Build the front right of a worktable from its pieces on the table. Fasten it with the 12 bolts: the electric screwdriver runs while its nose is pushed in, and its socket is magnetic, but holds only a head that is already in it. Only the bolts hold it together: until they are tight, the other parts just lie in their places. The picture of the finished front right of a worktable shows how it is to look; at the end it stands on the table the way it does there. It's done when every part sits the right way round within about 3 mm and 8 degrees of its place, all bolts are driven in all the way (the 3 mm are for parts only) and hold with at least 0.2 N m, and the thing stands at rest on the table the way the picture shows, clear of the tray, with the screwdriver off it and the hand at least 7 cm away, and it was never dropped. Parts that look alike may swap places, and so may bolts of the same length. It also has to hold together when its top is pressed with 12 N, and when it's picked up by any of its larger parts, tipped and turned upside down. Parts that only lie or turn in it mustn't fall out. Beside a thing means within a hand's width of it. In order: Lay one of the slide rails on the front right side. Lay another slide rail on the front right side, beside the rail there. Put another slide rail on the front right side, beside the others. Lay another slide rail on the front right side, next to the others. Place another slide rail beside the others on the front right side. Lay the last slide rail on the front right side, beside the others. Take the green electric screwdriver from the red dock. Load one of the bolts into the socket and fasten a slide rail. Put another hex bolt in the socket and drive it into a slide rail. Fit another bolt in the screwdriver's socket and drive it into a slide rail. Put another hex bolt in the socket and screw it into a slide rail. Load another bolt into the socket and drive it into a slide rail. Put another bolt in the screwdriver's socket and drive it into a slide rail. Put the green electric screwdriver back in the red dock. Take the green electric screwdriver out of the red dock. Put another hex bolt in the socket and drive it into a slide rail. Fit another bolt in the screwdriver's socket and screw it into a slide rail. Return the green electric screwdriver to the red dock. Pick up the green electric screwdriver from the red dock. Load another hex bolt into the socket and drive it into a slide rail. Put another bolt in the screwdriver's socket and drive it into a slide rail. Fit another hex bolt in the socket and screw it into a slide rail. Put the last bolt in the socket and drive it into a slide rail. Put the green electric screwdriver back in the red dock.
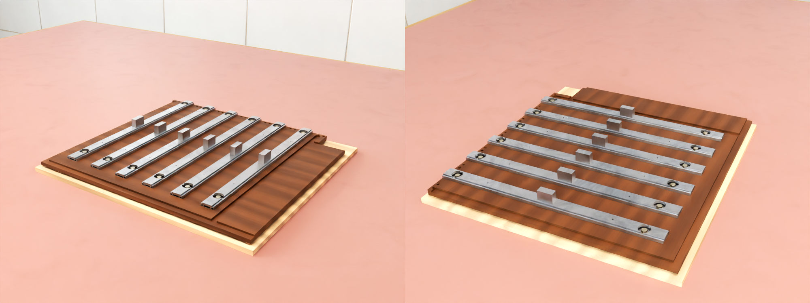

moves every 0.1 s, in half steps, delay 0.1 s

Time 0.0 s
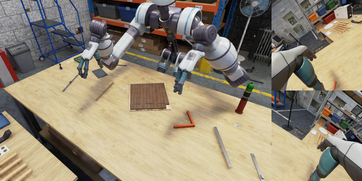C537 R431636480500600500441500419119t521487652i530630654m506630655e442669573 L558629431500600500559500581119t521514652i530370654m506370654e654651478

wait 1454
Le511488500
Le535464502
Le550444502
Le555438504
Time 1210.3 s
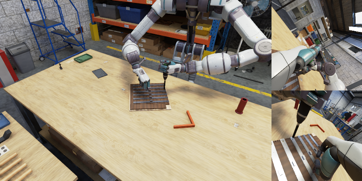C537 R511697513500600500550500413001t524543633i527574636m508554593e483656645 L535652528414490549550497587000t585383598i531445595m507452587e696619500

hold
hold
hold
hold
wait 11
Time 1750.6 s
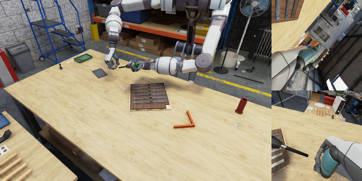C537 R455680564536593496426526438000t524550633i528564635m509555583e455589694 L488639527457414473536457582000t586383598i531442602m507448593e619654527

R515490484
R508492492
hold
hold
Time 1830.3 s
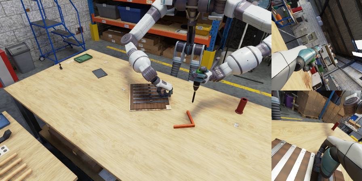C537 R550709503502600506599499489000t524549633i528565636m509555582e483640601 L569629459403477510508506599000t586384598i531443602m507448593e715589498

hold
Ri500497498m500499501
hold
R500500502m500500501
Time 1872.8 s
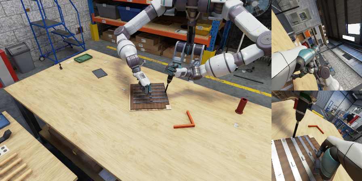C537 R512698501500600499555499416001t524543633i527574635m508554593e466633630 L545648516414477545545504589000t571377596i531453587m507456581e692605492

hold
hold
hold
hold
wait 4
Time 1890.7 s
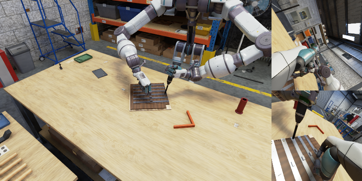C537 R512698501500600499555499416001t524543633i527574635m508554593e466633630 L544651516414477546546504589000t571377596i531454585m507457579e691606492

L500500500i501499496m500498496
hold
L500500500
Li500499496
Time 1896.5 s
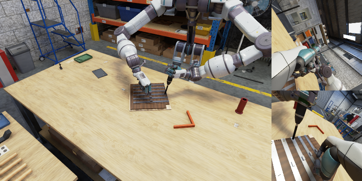C537 R512698501500600499555499416001t524543633i527574635m508554593e466633630 L544652516414478545546504589000t584382599i531456583m507459577e691607493

hold
L500500500
hold
hold
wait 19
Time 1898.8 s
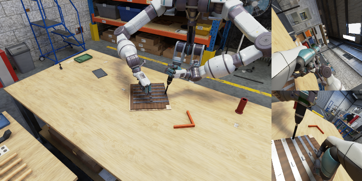C537 R512698501500600499555499416001t524543633i527574635m508554593e466633630 L544652516414477545546504589000t584382599i531456583m507459577e691606492

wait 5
L500498498
L500496498
L500492498
L500492498
hold
hold
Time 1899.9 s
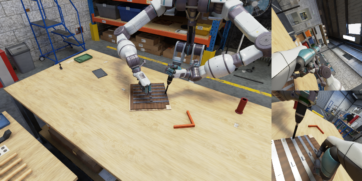C537 R512698501500600499555499416001t524543633i527574635m508554593e466633630 L544651515414477545546504589000t584382599i531456583m507459577e691606492

hold
hold
hold
hold
L500500500498500498500
hold
Lm500497496
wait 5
L500498500
L500494502
L500488502
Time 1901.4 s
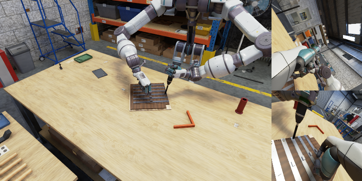C537 R512698501500600499555499416001t524543633i527574635m508554593e466633630 L544651515414477545546504589000t584382599i531456583m507459576e691606492

L500484502
L500484500
L500490500
hold
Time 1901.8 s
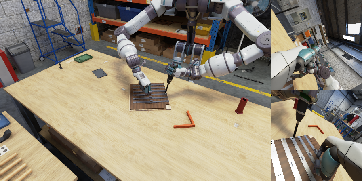C537 R512698501500600499555499416001t524543633i527574635m508554593e466633630 L544648516414477545546504589000t584382599i531456583m507459576e692605492

hold
hold
hold
hold
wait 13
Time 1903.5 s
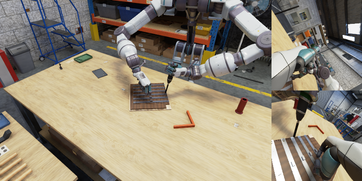C537 R512698501500600499555499416001t524543633i527574635m508554593e466633630 L544648516414477545546504589000t584382599i531456583m507459576e692605492

hold
hold
hold
hold
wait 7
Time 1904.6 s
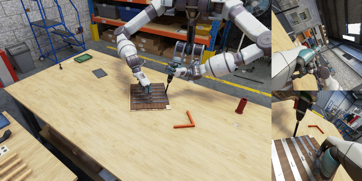C537 R512698501500600499555499416001t524543633i527574635m508554593e466633630 L544648516414477545546504589000t584382599i531456583m507459576e692605492

hold
hold
hold
hold
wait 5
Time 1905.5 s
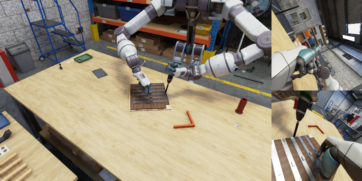C537 R512698501500600499555499416001t524543633i527574635m508554593e466633630 L544648516414477545546504589000t584382599i531456583m507459576e692605492

hold
hold
hold
hold
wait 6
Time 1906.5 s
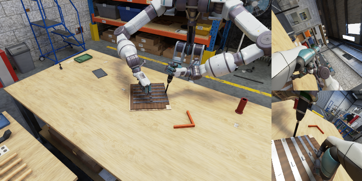C537 R512698501500600499555499416001t524543633i527574635m508554593e466633630 L544648516414477545546504589000t584382599i531456583m507459576e692605492

hold
hold
hold
hold
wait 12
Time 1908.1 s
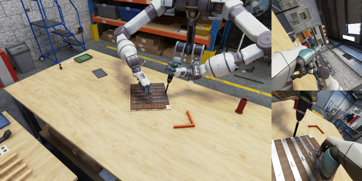C537 R512698501500600499555499416001t524543633i527574635m508554593e466633630 L544648516414477545546504589000t584382599i531456583m507459576e692605492

hold
hold
hold
hold
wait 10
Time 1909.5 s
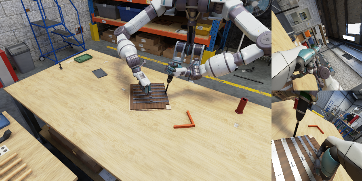C537 R512698501500600499555499416001t524543633i527574635m508554593e466633630 L544648516414477545546504589000t584382599i531456583m507459576e692605492

hold
hold
hold
hold
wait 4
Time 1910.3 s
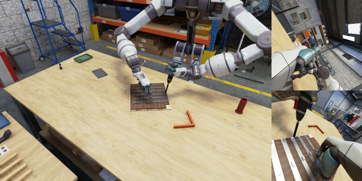C537 R512698501500600499555499416001t524543633i527574635m508554593e466633630 L544648516414477545546504589000t584382599i531456583m507459576e692605492

hold
hold
hold
hold
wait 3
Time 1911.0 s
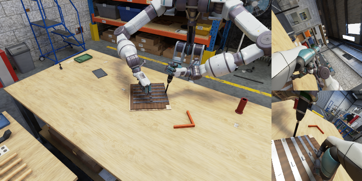C537 R512698501500600499555499416001t524543633i527574635m508554593e466633630 L544648516414477545546504589000t584382599i531456583m507459576e692605492

hold
hold
hold
hold
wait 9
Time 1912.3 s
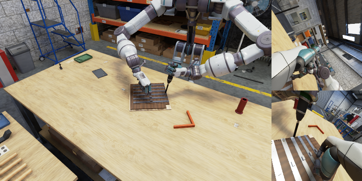C537 R512698501500600499555499416001t524543633i527574635m508554593e466633630 L544648516414477545546504589000t584382599i531456583m507459576e692605492

hold
hold
hold
hold
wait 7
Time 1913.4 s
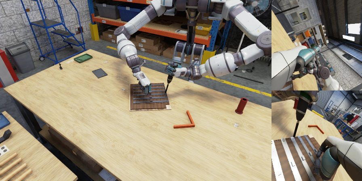C537 R512698501500600499555499416001t524543633i527574635m508554593e466633630 L544648516414477545546504589000t584382599i531456583m507459576e692605492

hold
hold
hold
hold
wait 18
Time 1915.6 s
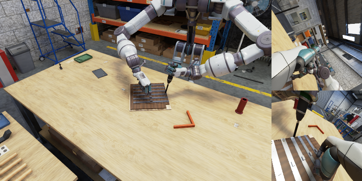C537 R512698501500600499555499416001t524543633i527574635m508554593e466633630 L544648516414477545546504589000t584382599i531456583m507459576e692605492

hold
hold
hold
hold
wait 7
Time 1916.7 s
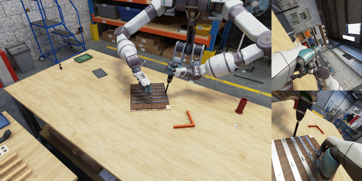C537 R512698501500600499555499416001t524543633i527574635m508554593e466633630 L544648516414477545546504589000t584382599i531456583m507459576e692605492

hold
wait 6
L496500501500500498500
L488502501501500494500
L484506502
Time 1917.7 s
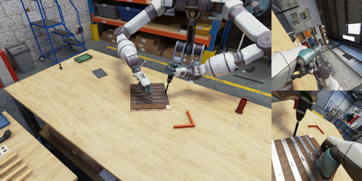C537 R512698501500600499555499416001t524543633i527574635m508554593e466633630 L544648516414477545546504589000t584382599i531456583m507459576e692605492

L490504500501500496500
L498504500
hold
hold
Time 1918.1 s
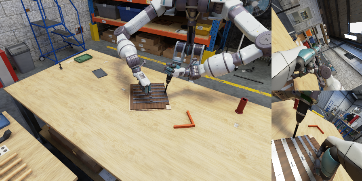C537 R512698501500600499555499416001t524543633i527574635m508554593e466633630 L541649516413478545546502589000t584382599i531456583m507459576e690605492

hold
hold
hold
hold
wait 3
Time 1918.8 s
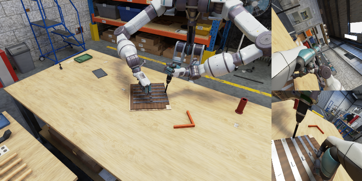C537 R512698501500600499555499416001t524543633i527574635m508554593e466633630 L542649516413479545546502589000t584382599i531456583m507459576e690605492

hold
hold
hold
hold
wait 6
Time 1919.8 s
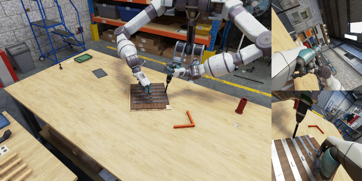C537 R512698501500600499555499416001t524543633i527574635m508554593e466633630 L542649516413479545546502589000t584382599i531456583m507459576e690605492

hold
hold
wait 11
L500500502498502498500e495494497
L500504502498506498500
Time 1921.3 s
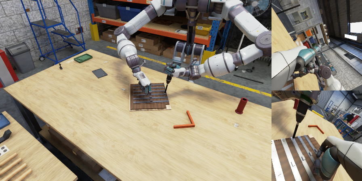C537 R512698501500600499555499416001t524543633i527574635m508554593e466633630 L542649516413479545546502589000t584382599i531456583m507459576e690605492

L500504500500506498500
L500502498500506498500
L500502500500506498500
L500502502498506498500i500499496
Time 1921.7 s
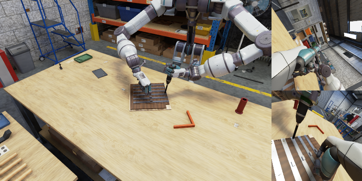C537 R512698501500600499555499416001t524543633i527574635m508554593e466633630 L542650516415479548549502587000t584382599i531456583m507459576e690604491

L500502502498504498500
L502500502500504498500
L502500502500504498500m501497496
L502502502500504498500
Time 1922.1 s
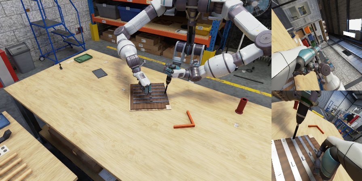C537 R512698501500600499555499416001t524543633i527574635m508554593e466633630 L542651516417479552552502585000t584382599i531456582m507459576e689603491

L500500502500506500500
hold
L500500500498504498500
hold
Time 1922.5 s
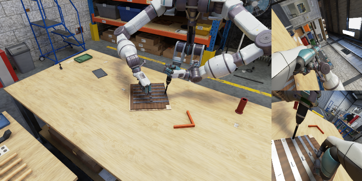C537 R512698501500600499555499416001t524543633i527574635m508554593e466633630 L542651517419479554555502583000t584382599i531456582m507459576e689603491

L500500500m500497496
hold
hold
hold
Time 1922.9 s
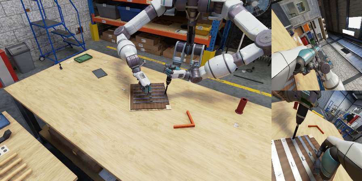C537 R512698501500600499555499416001t524543633i527574635m508554593e466633630 L542651517419479555556502583000t584382599i531456582m507459576e689602491

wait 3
L500500502
L500502502
hold
L498502502i500499496
hold
hold
